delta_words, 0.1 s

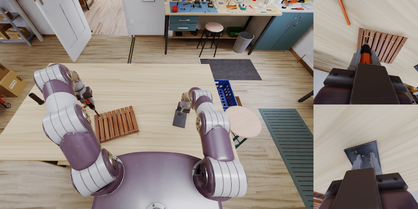R 203 926 522, 0 100 0, 94 0 -34, 26. L -434 711 481, 0 100 -1, 95 0 31, 31. Base. Camera 1709, 0 83 55, 100 0 0

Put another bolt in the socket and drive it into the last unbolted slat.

R up 13 ccw 4 close 5 L up 1 close 31 B500500500
